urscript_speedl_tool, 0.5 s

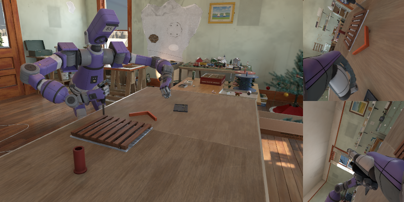R -247 279 1215, 53 -27 80, 82 -8 -57, 0, tips 68 94 79, 21 35 78, 5 30 66, -11 31 65. L 123 394 1357, 38 87 -31, 54 7 84, 0, tips 18 -41 107, 19 -53 108, 7 -45 63, -10 -43 56. Base. Camera 1237, 1 29 96, 100 -2 0

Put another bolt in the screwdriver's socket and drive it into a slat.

speedl(in_tool([-0.002, -0.001, 0.000, 0.00, 0.00, 0.00]), a=5) # right
rq_move(255) # right
set_thumb([0.000, 0.000, 0.000]) # right
set_index([0.000, 0.000, 0.000]) # right
set_middle([0.000, 0.000, 0.000]) # right
set_ring([0.000, 0.000, 0.000]) # right
speedl(in_tool([0.007, -0.082, -0.030, 0.19, -0.40, 0.53]), a=5) # left
rq_move(255) # left
set_thumb([0.000, 0.000, 0.000]) # left
set_index([0.000, 0.000, 0.000]) # left
set_middle([0.000, 0.000, 0.000]) # left
set_ring([0.000, 0.000, 0.000]) # left
set_base([0.000, 0.000, 0.000])
